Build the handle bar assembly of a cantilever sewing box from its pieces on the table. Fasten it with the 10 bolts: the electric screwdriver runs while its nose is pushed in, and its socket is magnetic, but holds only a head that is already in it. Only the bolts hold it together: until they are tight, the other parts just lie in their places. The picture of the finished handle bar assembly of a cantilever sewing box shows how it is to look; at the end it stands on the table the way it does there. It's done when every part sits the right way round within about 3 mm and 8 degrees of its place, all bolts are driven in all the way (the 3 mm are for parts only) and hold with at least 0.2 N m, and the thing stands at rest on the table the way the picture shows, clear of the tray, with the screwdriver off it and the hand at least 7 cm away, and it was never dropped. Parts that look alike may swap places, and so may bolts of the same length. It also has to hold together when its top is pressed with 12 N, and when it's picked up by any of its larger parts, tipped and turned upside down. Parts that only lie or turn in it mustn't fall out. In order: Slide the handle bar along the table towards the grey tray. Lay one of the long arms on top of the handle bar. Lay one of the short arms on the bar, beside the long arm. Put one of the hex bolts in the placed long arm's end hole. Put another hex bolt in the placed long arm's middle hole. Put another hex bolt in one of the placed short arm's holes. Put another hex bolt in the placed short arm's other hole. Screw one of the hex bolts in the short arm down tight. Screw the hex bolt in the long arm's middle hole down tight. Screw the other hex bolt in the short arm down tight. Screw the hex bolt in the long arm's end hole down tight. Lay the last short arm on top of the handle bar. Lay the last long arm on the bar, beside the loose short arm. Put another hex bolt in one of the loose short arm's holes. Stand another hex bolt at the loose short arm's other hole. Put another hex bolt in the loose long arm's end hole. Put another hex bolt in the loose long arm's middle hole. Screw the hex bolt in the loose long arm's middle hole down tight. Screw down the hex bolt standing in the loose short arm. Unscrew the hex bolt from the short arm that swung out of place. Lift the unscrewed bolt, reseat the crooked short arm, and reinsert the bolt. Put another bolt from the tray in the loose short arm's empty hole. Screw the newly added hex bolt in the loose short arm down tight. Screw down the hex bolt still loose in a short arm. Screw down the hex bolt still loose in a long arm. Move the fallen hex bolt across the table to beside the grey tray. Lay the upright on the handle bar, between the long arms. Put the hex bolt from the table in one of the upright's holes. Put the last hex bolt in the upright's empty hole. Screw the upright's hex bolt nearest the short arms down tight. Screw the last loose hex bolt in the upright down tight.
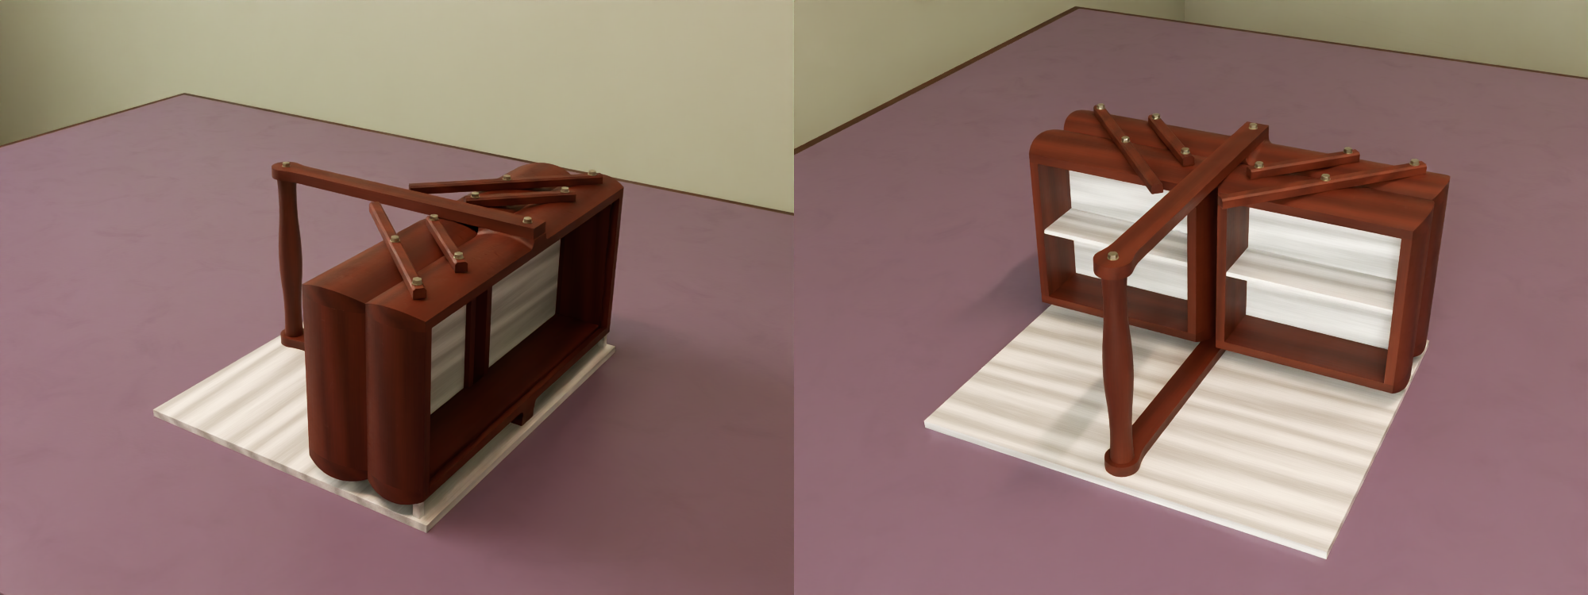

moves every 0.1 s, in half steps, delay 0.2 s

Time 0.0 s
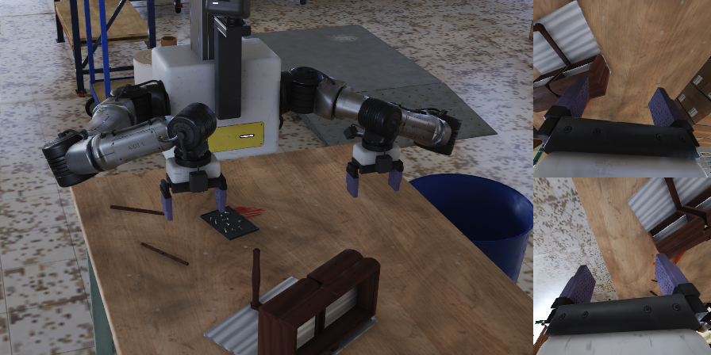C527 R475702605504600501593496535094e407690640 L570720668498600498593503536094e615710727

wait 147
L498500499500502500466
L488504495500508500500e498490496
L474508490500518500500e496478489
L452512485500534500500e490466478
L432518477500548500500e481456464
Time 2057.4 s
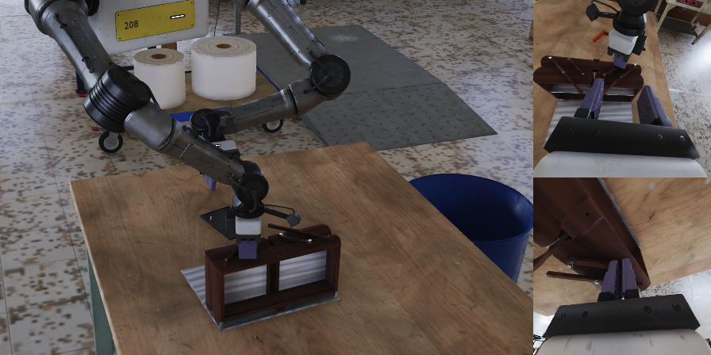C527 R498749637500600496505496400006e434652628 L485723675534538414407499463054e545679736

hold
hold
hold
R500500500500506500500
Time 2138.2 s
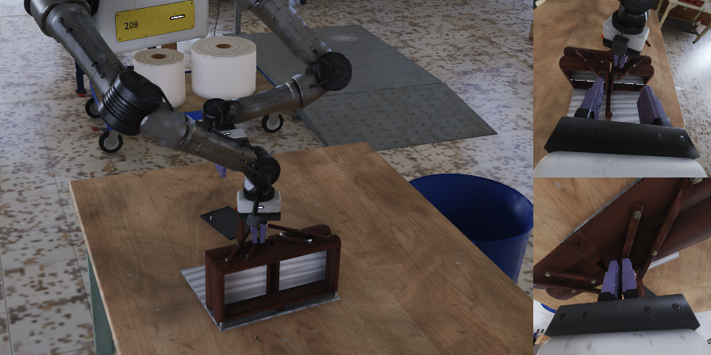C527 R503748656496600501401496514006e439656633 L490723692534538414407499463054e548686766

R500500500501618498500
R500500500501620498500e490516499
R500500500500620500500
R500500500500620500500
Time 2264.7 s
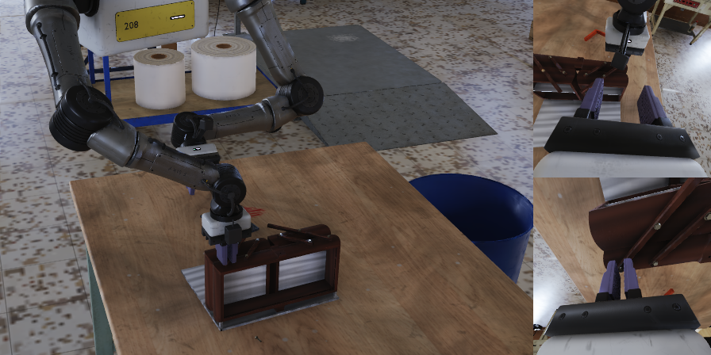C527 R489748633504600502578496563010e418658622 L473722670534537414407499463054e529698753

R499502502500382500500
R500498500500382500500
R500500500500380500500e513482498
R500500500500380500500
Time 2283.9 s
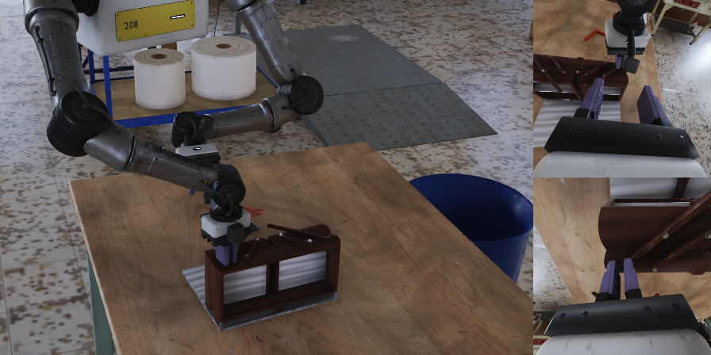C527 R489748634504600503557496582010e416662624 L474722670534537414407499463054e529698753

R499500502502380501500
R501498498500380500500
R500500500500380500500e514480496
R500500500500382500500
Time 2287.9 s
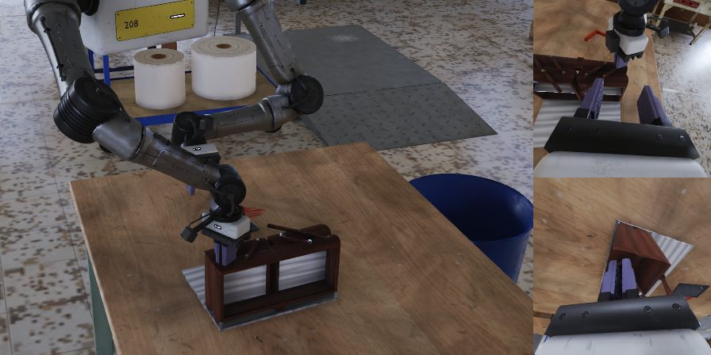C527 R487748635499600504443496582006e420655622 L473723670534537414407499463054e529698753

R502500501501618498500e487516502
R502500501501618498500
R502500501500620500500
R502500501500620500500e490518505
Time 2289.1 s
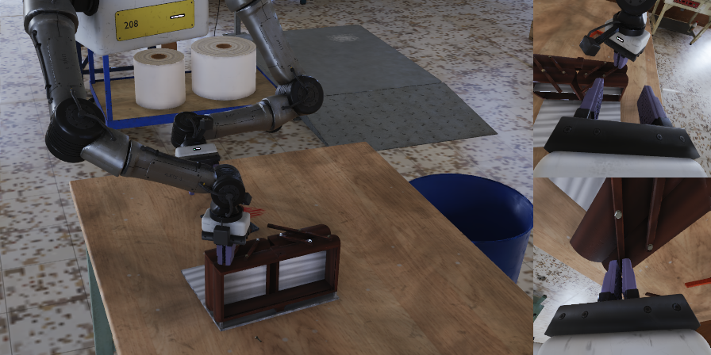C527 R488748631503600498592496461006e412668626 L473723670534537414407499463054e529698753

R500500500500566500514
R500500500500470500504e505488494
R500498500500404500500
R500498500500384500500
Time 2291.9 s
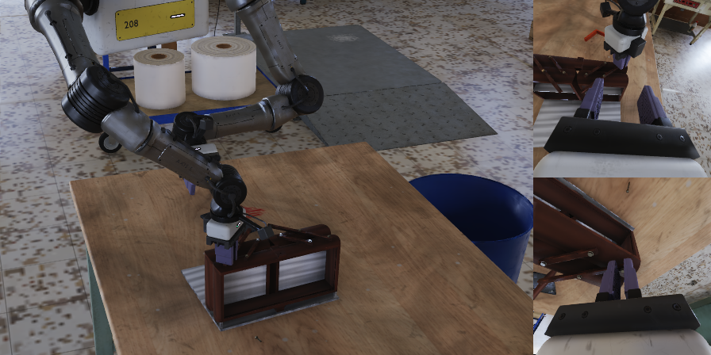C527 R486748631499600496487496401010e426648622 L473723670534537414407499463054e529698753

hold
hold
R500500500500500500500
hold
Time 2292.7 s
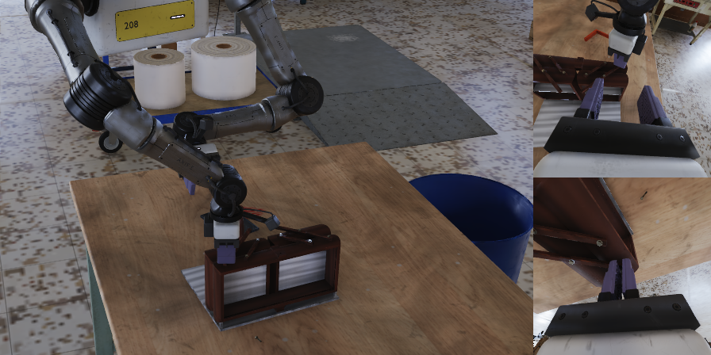C527 R486748631500600496507496400006e426647622 L473723670534537414407499463054e529698753

hold
R500500500500504500500
R500500500500540500500
R500500500500586500500e494506500
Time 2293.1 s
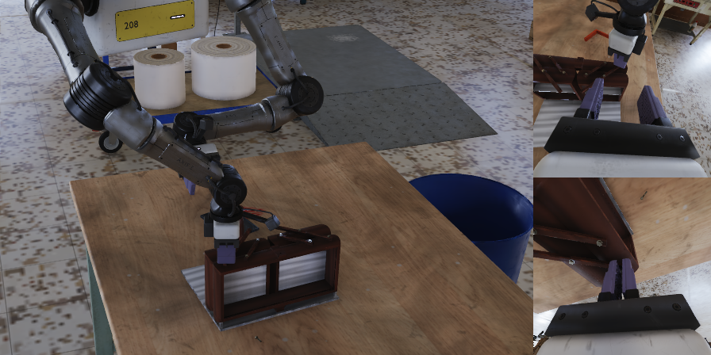C527 R486748631499600496502496400006e426647622 L473723670534537414407499463054e529698753

R500500500500612500500
R500502500500620500500
R499502502500620500500e490510499
R499500502500618500500
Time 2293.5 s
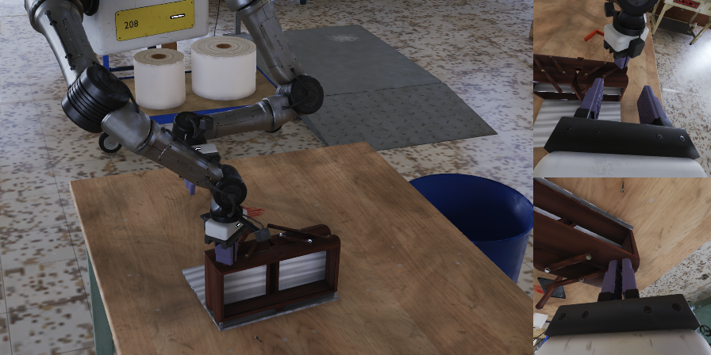C527 R485748632496600498428496431006e424650622 L473723670534537414407499463054e529698753

R500500503500618500500
R500500503500620500500e492510501
R502500501501620498500
R502500501501620498500
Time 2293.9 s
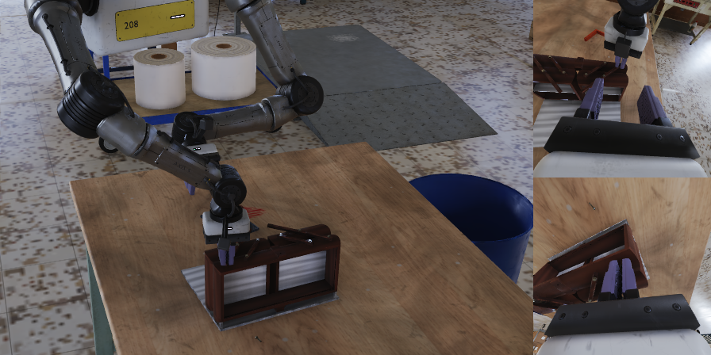C527 R485748634496600501401496513006e422652622 L473723670534537414407499463054e529698753

R502500501500618500500e490514502
R502500501500618500500
R502502501500620500500e490514502
R502502501501620498500
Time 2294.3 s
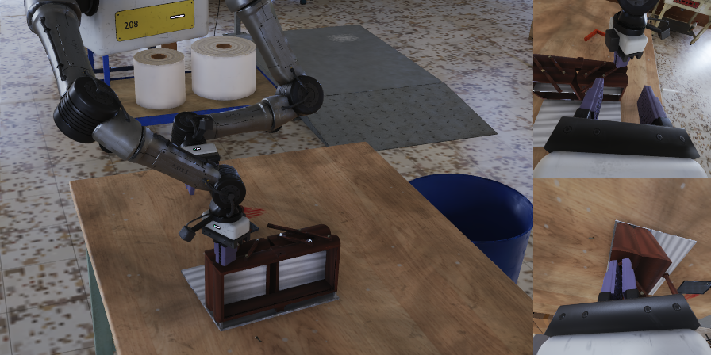C527 R487748635498600504448496585006e420655622 L473723670534537414407499463054e529698753

R502502501501620498500
R502502501500620500500e488518505
R502502501500620500500
R502502501500618500500
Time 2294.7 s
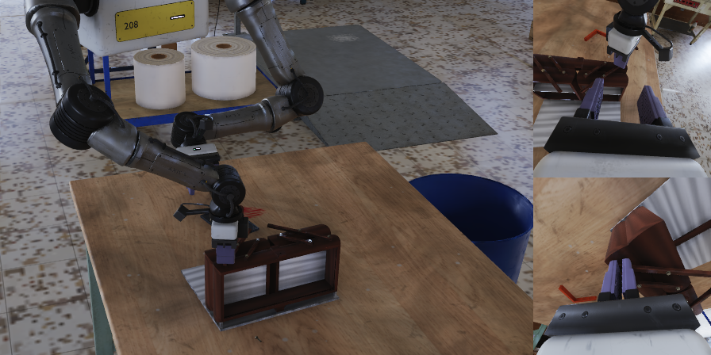C527 R488748634502600504524496597006e417659623 L473723670534537414407499463054e529699753

R502502501500618497500e489518506
R502502501500620497500
R502502501500620500500
R502502501500620500500e489524509
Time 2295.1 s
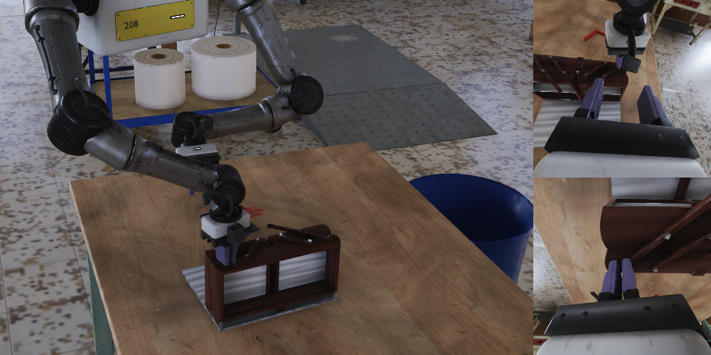C527 R489748633504600500595496531006e415663624 L473723670534537414407499463054e529698753

R500502500501618498500
R500502500501618498500
R500502500500620500500e489522512
R500500500500614500515
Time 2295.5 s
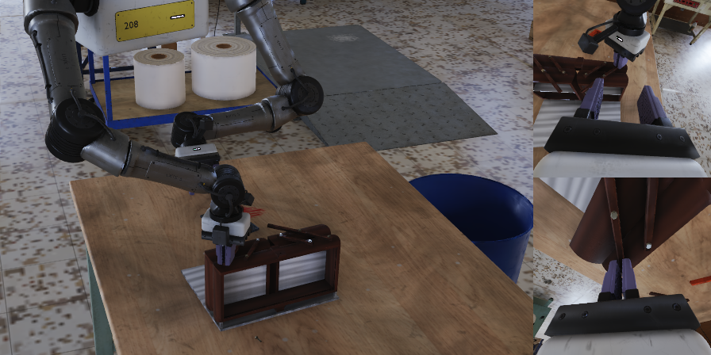C527 R488749631504600498589496455006e412669627 L473723670534537414407499463054e529698753

R500500500500540500504
R500500500500444500500e507486492
R500498500500392500500
R500498500500382500500
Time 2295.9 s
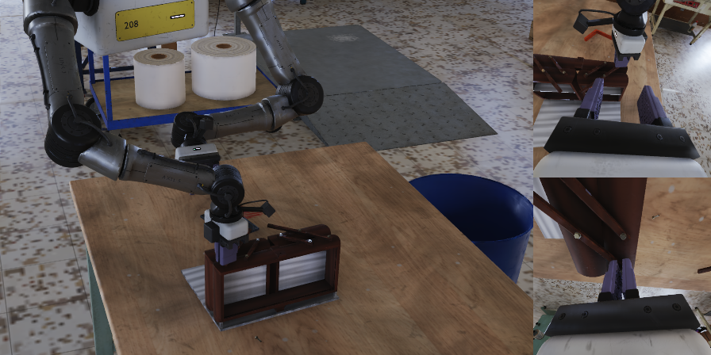C527 R488748631503600497581496442009e411670627 L473723670534537414407499463054e529698753

R500498500500380500500e512474486
R501500498500380500500
R501498498500380500500e514474491
R500500500500382500500
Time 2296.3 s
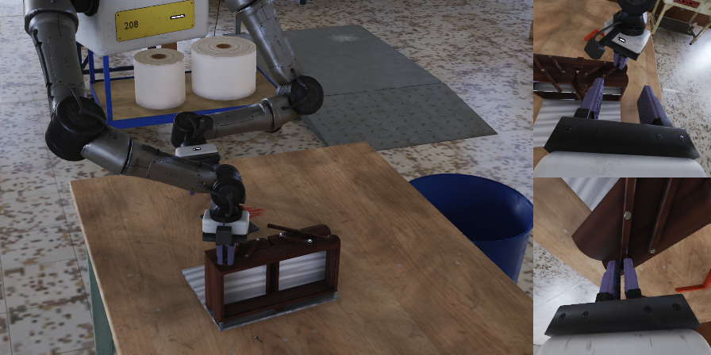C527 R489748632504600501596496528010e414665625 L473723670534537414407499463054e529699753

R500500500500382500500
R500500500500380500500e512478492
R500500500500380500500
R500498500500380500500
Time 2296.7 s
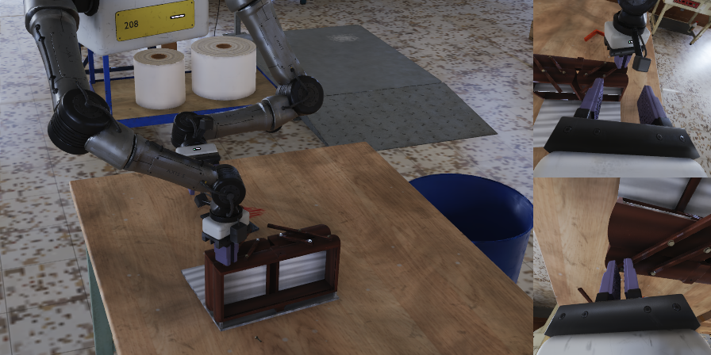C527 R489748634503600504538496592010e417660623 L473723670534537414407499463054e529698753

R499500502500380500500e514480496
R500500500500382500500
R501500498500382500500
R500500500500380500500e513482498
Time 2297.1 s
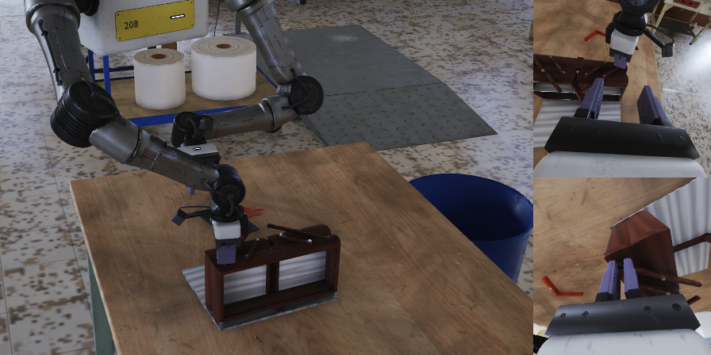C527 R487748635500600504462496592010e419656622 L473722670534537414407499463054e529698753

R500500500500380500500
R501500498500380500500
R500500500500382500500e513484498
R499498502500382500500
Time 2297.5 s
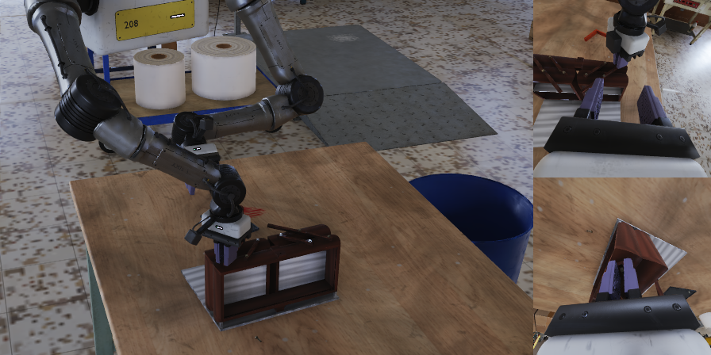C527 R486748634497600502404496528010e421653622 L473723670534537414407499463054e529698753

R500498500500380500500
R500500500500380500500e510488501
R500502500500382500500
R500502500500382500490
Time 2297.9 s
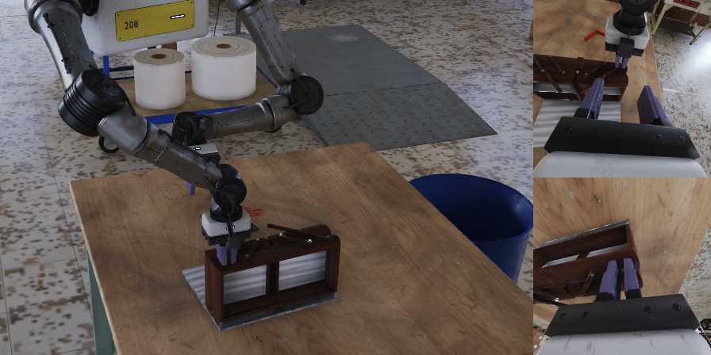C527 R485748633496600498425496434010e424650622 L473722670534537414407499463054e529698753

R500502500500380500500e511488499
R500500500500384500500
R501500498500420500500
R500500500500468500500
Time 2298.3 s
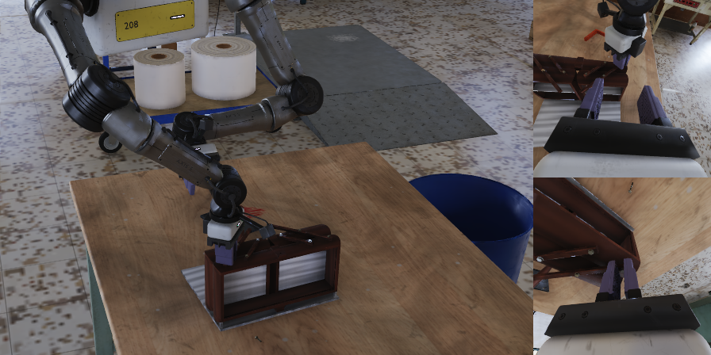C527 R486749631499600496501496400007e426648622 L473723670534537414407499463054e529699753

hold
hold
hold
hold
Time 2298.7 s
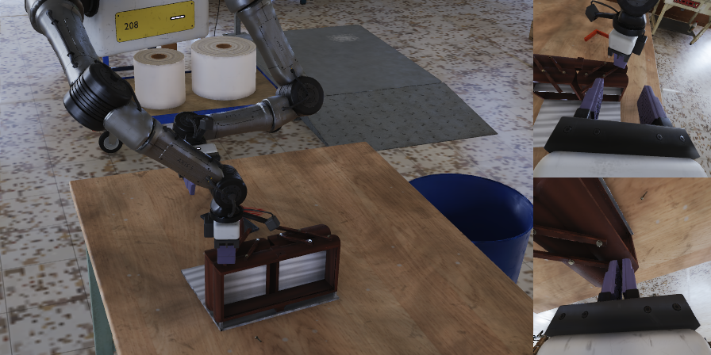C527 R486749631499600496507496400006e426648622 L473723670534537414407499463054e529699753

hold
hold
hold
hold
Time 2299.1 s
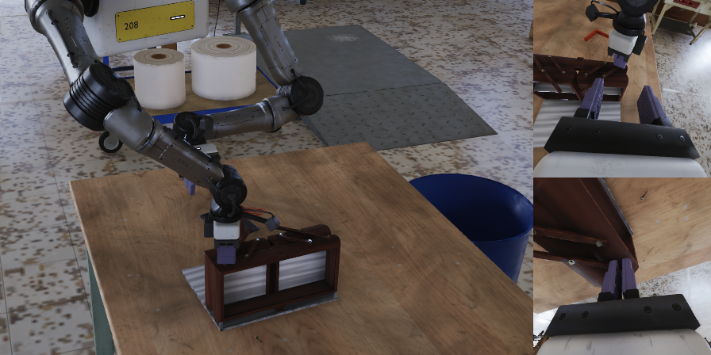C527 R486749631499600496507496400006e426648622 L473723670534537414407499463054e529699753

hold
R500500500500530500500
R500500500500578500500e494504500
R500500500501610498500
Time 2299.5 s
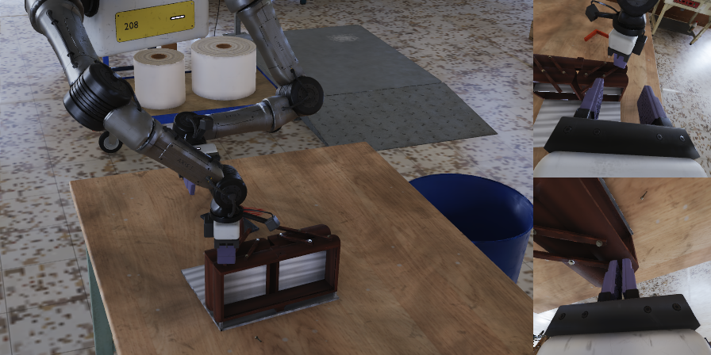C527 R486749631499600496490496401006e426648622 L473723670534537414407499463054e529699753

R500502500500618500500e492508501
R500502500500620500500
R502502501500620500500
R502502501500620500500e492510501
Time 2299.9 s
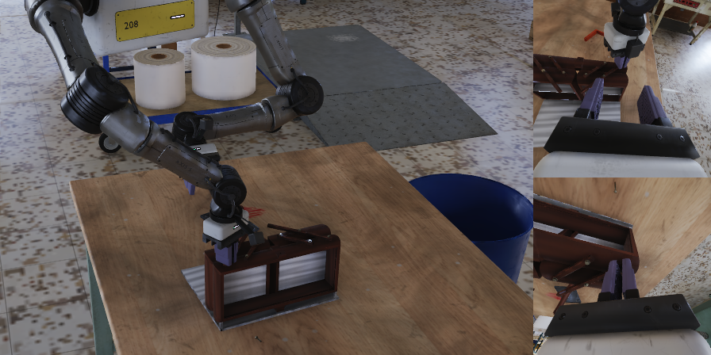C527 R485749632496600498423496436006e424650622 L473723670534537414407499463054e529698753

R502502501500618500500
R502502501500618500500
R502502501498620499500e490512502
R502502501498620499500
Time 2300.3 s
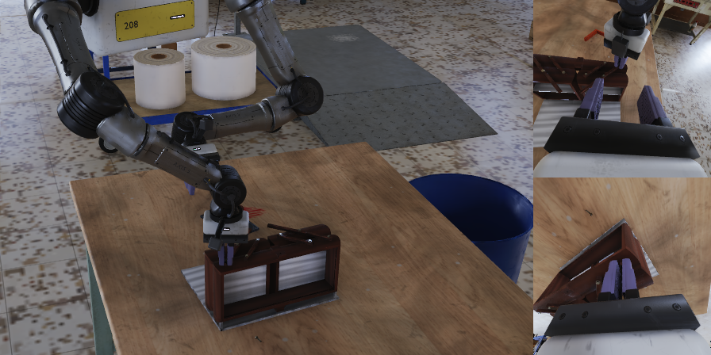C527 R486749634496600502405496530006e422653622 L473723670534537414407499463054e529699753

R502502501501620498500
R502502501501618498500e489516504
R502502501500618500500
R502502501500620500500
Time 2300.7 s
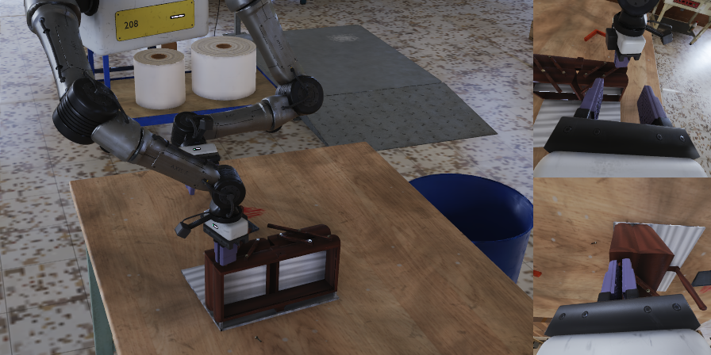C527 R487749635499600504454496589006e419656622 L473723670534537414407499463054e529698753

R502502501501620498500e487518502
R502502501501620498500
R502500501500618500500
R502500501500618500500e489520506
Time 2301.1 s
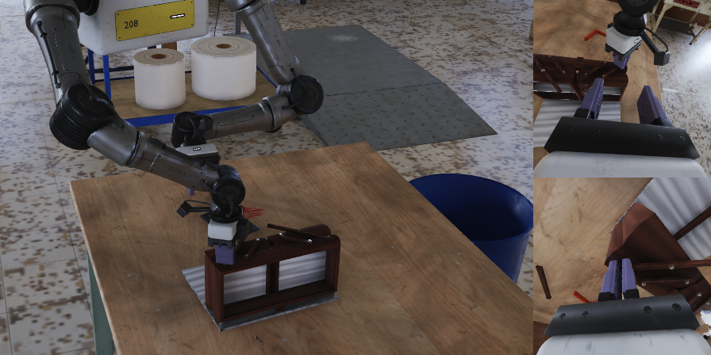C527 R489749634503600503551496586006e417660623 L473723670534537414407499463054e529698753

R500500500500620500500
R501500498500620500500
R501500498500618500500e491520508
R501500498498618499500
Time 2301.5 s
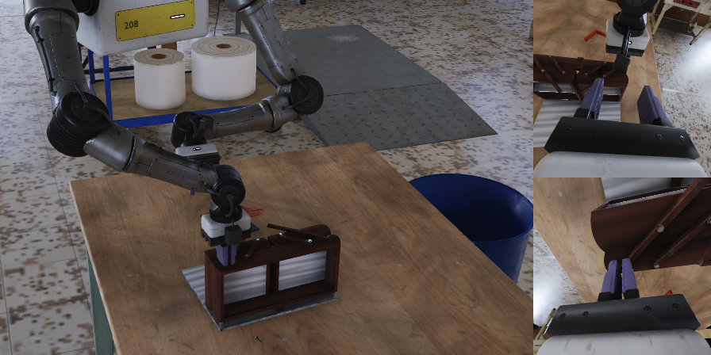C527 R489749632504600500599496514006e414665625 L473723670534537414407499463054e529698753

R501500498498620499500
R500500500500620500500e488522511
R500500500500618500515
R500500500500556500504
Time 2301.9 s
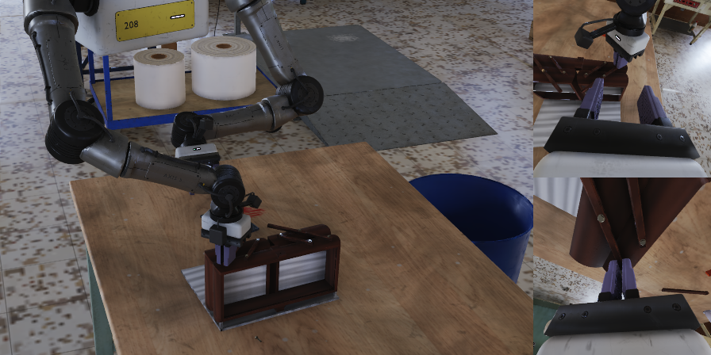C527 R488749631503600497580496440006e412669627 L473723670534537414407499463054e529698753

R500498500500460500500e504488493
R500498500500400500500
R501496498500382500500
R500498503500380500500e513472488
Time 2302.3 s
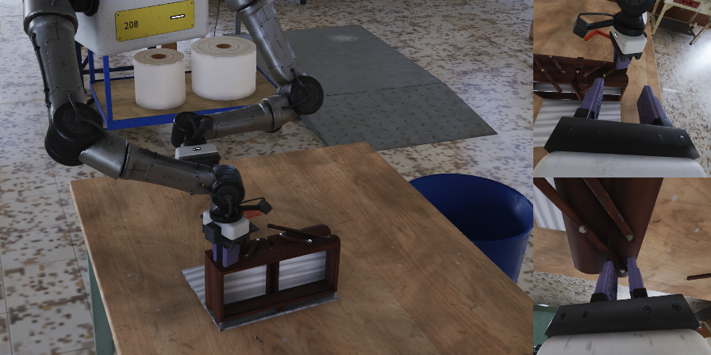C527 R488748631503600497585496448010e412669626 L473723670534537414407499463054e529699753

R500500503500380500500
R501500498500380500500
R500500500500382500500e512476492
R500500500500382500500
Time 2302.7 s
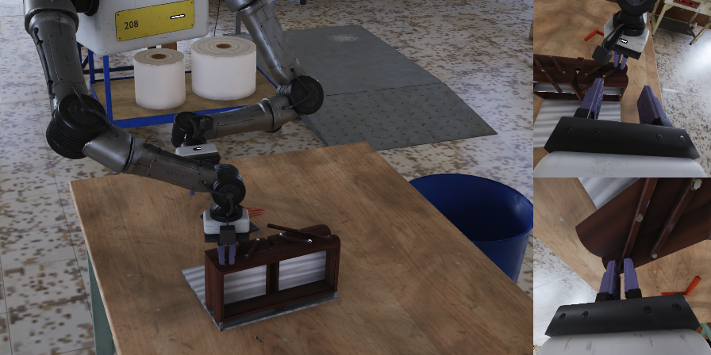C527 R489748633504600501594496535010e415664624 L473723670534537414407499463054e529698753

R500498500500380500500
R500500500500380500500e514480493
R500500500500382500500
R500500500500382500500
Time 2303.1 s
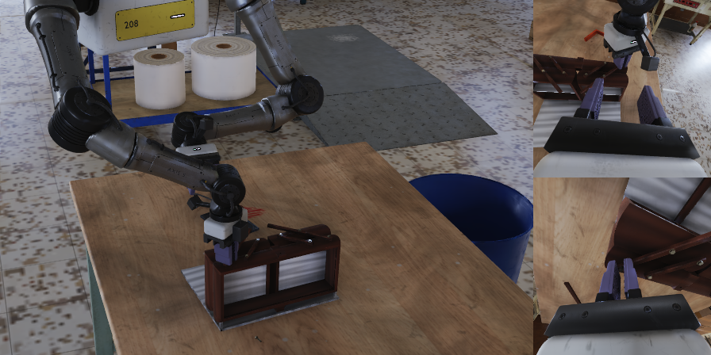C527 R488748634502600504521496598010e417659623 L473723670534537414407499463054e529698753

R500500500500380500500e514480496
R500500500499380502500
R501498498499380502500
R500500500502380501500
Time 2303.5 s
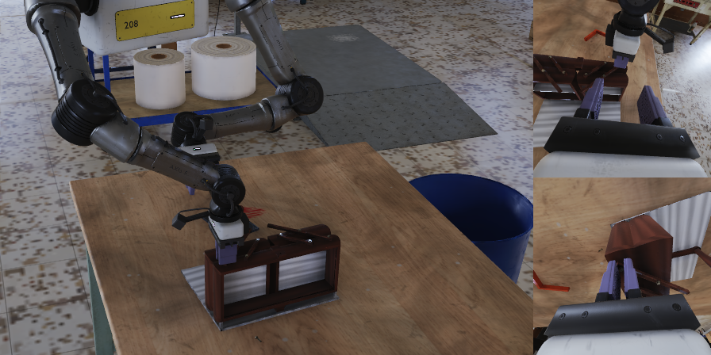C527 R487748635498600503437496577010e420655622 L473722670534537414407499463054e529698753

R500500500500380500500e513482498
R500498500500382500500
R500498500500382500500
R499500502500380500500e510486498
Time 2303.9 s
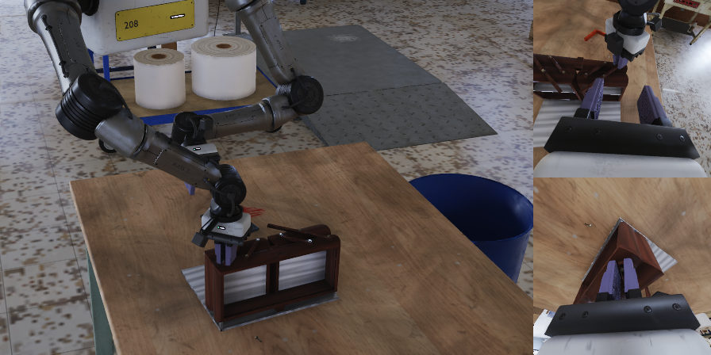C527 R486748634496600501400496499010e422652622 L473723670534537414407499463054e529698753

R499500502500380500500
R500500500500380500500
R501502498500382500490e511488502
R501504498500382500500
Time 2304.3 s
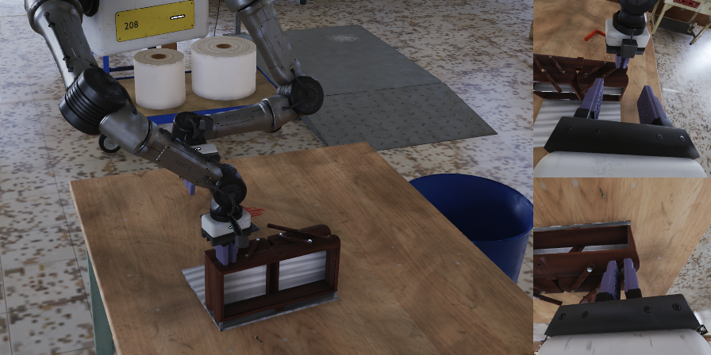C527 R485748632497600497439496421010e424650621 L473723670534537414407499463054e529699753

R500502500500382500500
R499502502500410500500e507492501
R499500502500460500500
hold
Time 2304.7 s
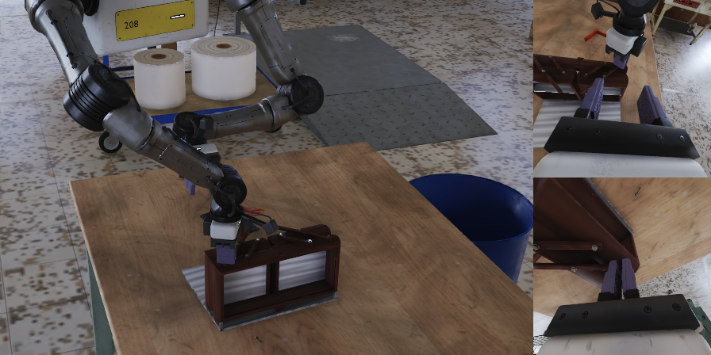C527 R486749631500600495507495400006e426647622 L473722670534537414407499463054e529698753

R499500502502500501500
hold
R499500502500500500500
hold
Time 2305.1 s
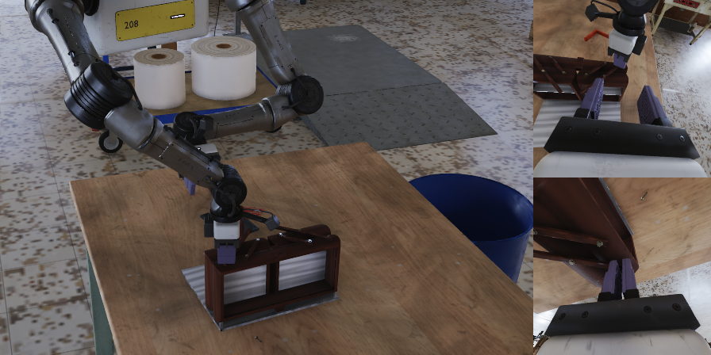C527 R486749631500600496507496400006e427647622 L473723670534537414407499463054e529698753

hold
hold
hold
hold
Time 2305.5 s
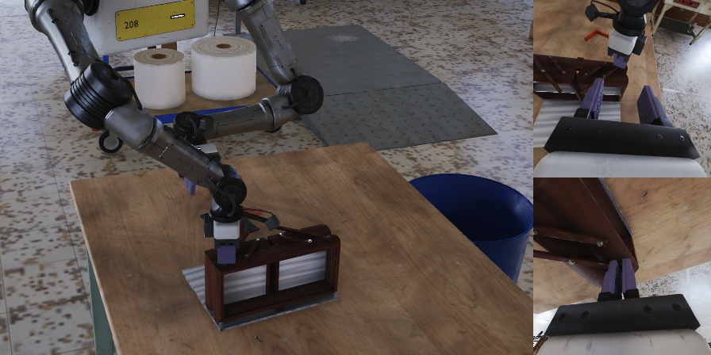C527 R486749631500600496508496400006e426647622 L473723670534537414407499463054e529698753

R499500502500506500500
R499502502500546500500
R499502502502592501500
R499502502502614501500e493510499
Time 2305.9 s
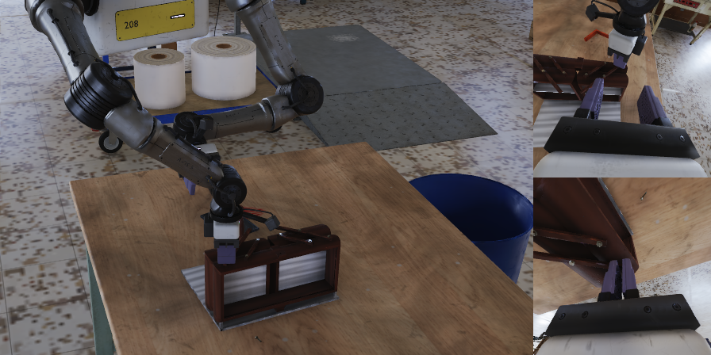C527 R486749631499600496484496401006e426648622 L473722670534537414407499463054e529698753

R499502502500620500500
R499502502500620500500
R499502502500620500500e492510501
R500502503500620500500
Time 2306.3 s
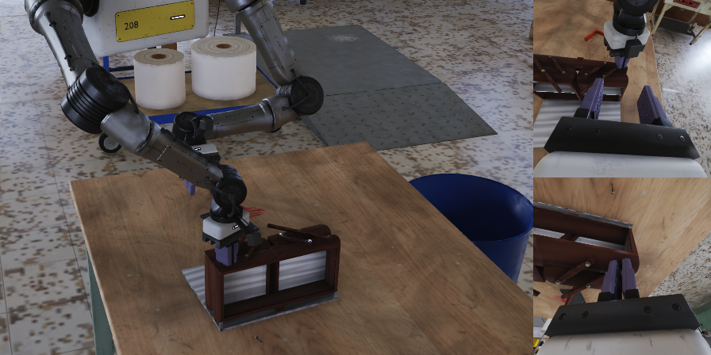C527 R485749632496600498420496441006e424650621 L473723670534537414407499463054e529699753

R500500503500620500500
R500500503501620498500e489512501
R500500503501620498500
R502500501501618498500
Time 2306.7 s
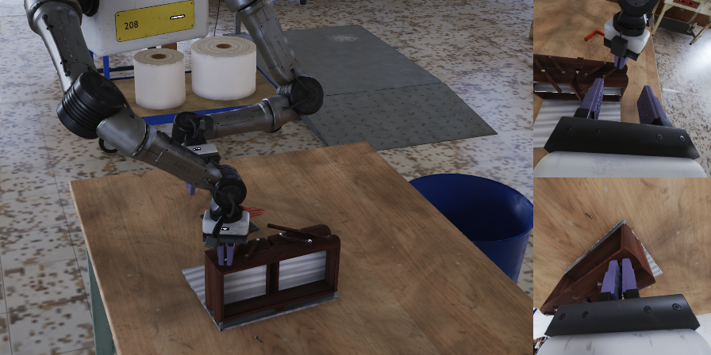C527 R486749634497600502407496537006e422653622 L473722670534537414407499463054e529698753

R502500501501618498500e490514502
R502500501501620498500
R502500501500620500500
R502502501500620500500e489518504
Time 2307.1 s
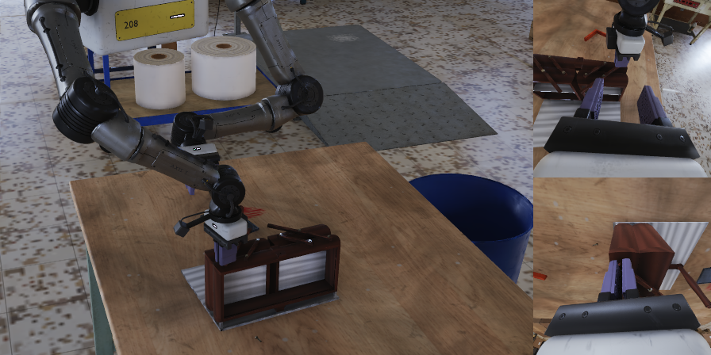C527 R487749635500600504471496596006e419656622 L473723670534537414407499463054e529698753

R503502500501620498500
R503502500501620498500
R503502500498618499500e490518505
R503502500498618499500
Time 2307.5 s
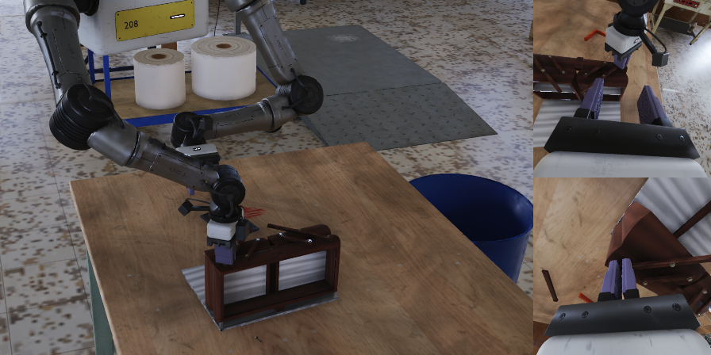C527 R488749634502600504547496588006e417660623 L473723670534537414407499463054e529698753

R501502498501618498500
R501502498501620498500e488520508
R501502498498620499500
R501500498497620500500
